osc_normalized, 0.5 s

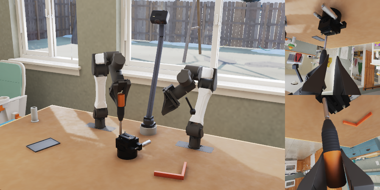R 322 -10 268, 45 50 -73, -74 67 0, 36. L 248 187 235, 36 -71 -60, 89 45 0, 17. Camera 1555 667 728, -87 -40 -28, -42 91 2

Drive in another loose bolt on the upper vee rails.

[0.000, 0.000, 0.000, 0.000, 0.000, 0.000, 0.31, 0.000, 0.000, 0.000, 0.000, 0.000, 0.000, 0.55]
